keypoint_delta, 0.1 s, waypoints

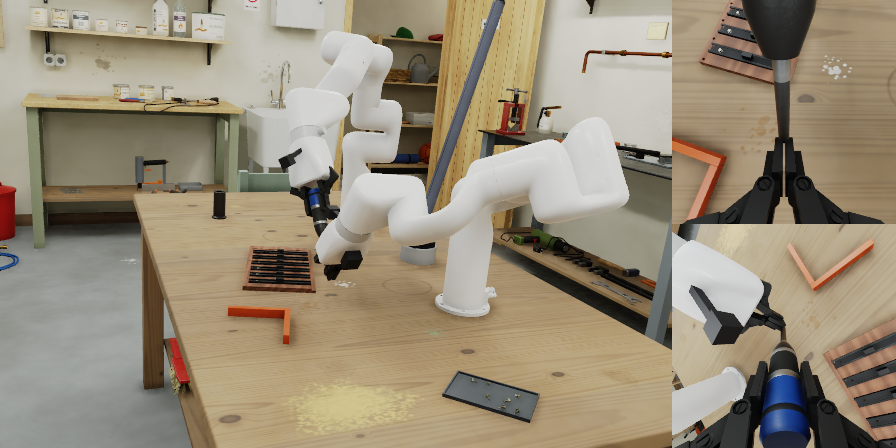R -19 340 1392, 21 83 -52, -78 46 41, 31. L 26 458 1291, -22 80 56, 93 0 37, 2. Camera 560, 2 27 96, 100 -7 0

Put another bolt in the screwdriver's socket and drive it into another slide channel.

R500500500475513513524485486 L500500499510501505490501497
